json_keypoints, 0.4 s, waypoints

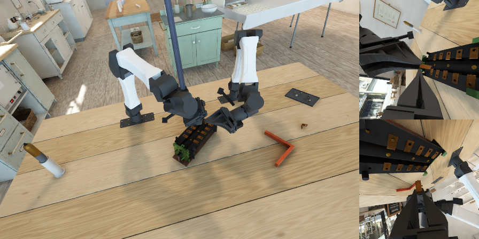R 332 -9 154, -10 74 -67, -94 15 30, 14. L 335 26 155, 9 -96 -25, -27 22 -94, 0. Camera 820 -148 682, -70 9 -70, 23 97 -11
{"right": {"points": [343.7, -97.0, 234.0, 348.3, -11.0, 148.8, 316.2, -6.0, 158.9]}, "left": {"points": [323.9, 141.4, 184.7, 332.2, 27.9, 145.5, 337.5, 23.5, 164.2]}}

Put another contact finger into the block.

{"right": {"points": [343.7, -97.0, 234.1, 347.3, -10.8, 149.1, 317.1, -6.1, 158.6]}, "left": {"points": [324.0, 141.4, 184.7, 330.2, 29.5, 138.4, 339.6, 21.9, 171.3]}}
